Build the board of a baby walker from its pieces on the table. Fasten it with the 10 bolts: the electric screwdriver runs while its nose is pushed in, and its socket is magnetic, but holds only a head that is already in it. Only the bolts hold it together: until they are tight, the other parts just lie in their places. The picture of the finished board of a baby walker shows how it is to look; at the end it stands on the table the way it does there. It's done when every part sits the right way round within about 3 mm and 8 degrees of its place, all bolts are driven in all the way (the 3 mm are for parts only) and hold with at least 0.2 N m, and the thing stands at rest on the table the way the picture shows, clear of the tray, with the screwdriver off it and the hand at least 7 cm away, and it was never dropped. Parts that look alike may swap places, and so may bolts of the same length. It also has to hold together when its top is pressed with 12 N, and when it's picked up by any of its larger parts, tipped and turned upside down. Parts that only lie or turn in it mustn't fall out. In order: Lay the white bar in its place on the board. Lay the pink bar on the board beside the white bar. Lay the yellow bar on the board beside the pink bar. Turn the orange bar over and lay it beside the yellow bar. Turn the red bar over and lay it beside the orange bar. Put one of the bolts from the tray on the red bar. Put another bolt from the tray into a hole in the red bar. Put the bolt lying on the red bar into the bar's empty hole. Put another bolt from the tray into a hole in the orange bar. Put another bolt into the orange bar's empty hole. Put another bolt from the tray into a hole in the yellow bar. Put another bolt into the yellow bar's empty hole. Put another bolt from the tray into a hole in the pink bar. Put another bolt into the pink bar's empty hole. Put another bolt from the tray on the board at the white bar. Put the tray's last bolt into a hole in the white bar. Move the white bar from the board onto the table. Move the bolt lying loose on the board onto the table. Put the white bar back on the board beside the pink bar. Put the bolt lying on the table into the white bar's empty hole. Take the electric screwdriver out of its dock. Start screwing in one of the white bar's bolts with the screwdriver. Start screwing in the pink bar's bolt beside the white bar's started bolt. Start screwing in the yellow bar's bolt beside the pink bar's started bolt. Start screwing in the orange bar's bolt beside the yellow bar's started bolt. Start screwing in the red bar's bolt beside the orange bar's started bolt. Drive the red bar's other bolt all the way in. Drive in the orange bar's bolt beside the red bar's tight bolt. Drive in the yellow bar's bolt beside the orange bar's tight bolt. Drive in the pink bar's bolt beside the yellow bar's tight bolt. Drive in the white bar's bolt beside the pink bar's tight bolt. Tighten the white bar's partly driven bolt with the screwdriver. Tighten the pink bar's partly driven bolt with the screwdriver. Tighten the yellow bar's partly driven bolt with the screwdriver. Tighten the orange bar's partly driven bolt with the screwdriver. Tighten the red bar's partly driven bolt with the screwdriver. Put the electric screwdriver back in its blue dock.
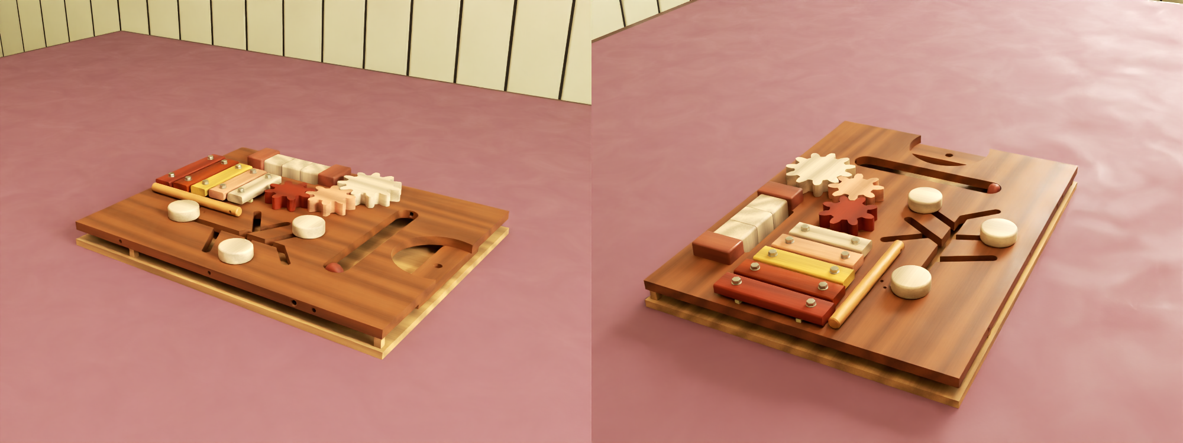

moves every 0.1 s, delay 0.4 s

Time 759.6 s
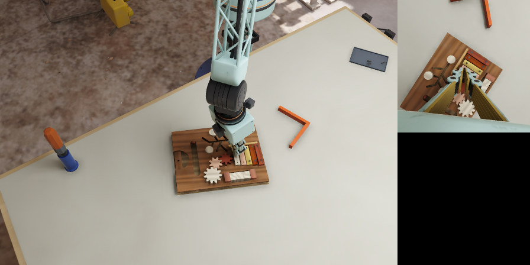C556 R531759412517598508554498416005e527573459

R500501500
hold
hold
hold
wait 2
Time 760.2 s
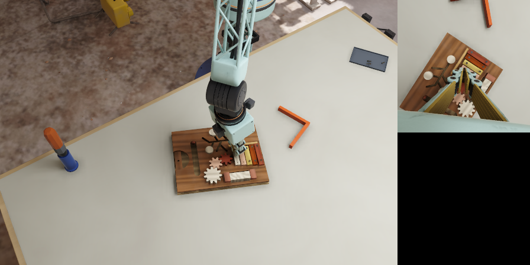C556 R531759412517598508554498416005e527573459

hold
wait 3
R500499500501500499500
hold
hold
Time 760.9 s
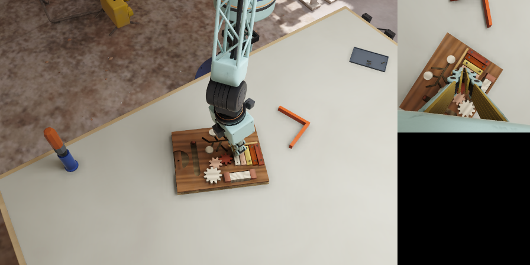C556 R531759412517598508554498416005e527573459

R500501500500500500514
R500500500500500500505
hold
hold
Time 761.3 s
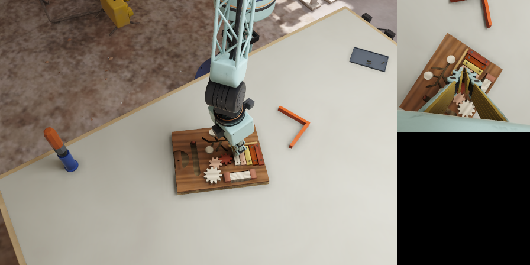C556 R531759412518598509554498416005e527573459

hold
hold
hold
hold
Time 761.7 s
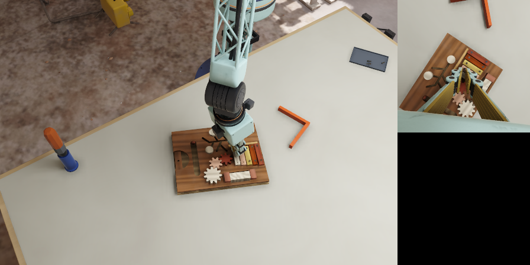C556 R531759412518598509554498416011e527573459

hold
hold
hold
hold
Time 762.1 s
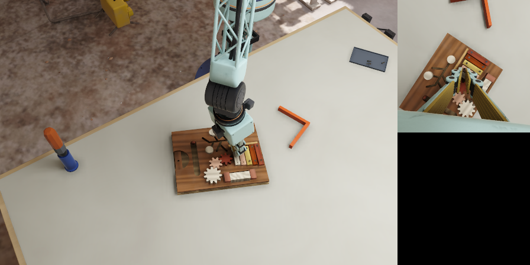C556 R531759412518598509554498416011e527573459

hold
hold
hold
hold
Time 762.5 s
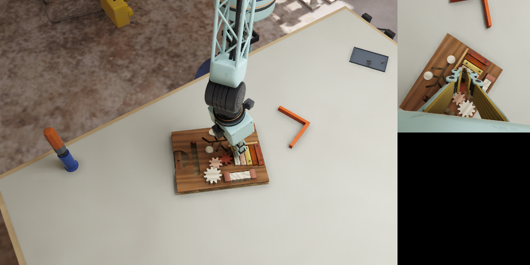C556 R531759412518598509554498416011e527573459

hold
hold
hold
hold
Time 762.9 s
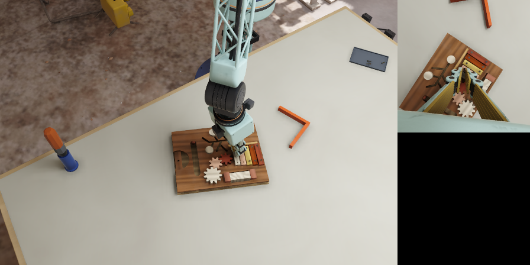C556 R531759412518598509554498416011e527573459

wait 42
R500499500
R501491501
R503481503500501500539
R513472510501503500500
R525471518502505499500
R536477526504510498500
R540484529507514497500
R539491528509517497500
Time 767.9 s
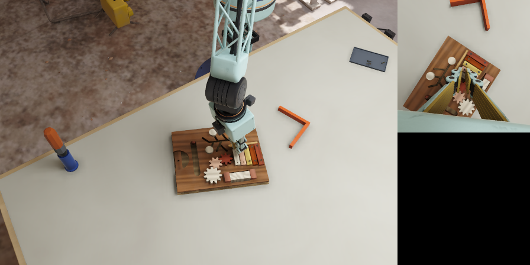C556 R532754413518598509553498415011e527570460

R535496524509518497500
R533498522509518496500
R532499521510518496500
R531500521511518496500
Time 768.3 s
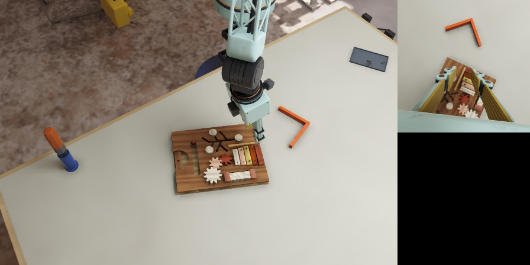C556 R547745423521597511539502408050e534559465

R530501520510518497500
R529501520510517497500
R529501521511517497500
R529501521511518498500
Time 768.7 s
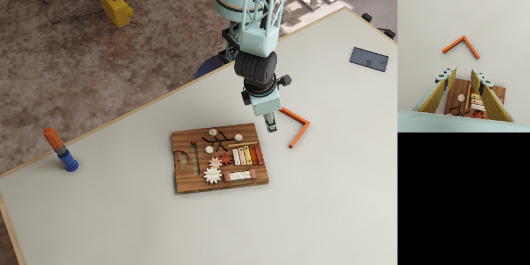C556 R559745431527595515517510402050e540557465

R529502522511518498500
R529501522511517498500
R528500521512517498500
R529500521512516498500
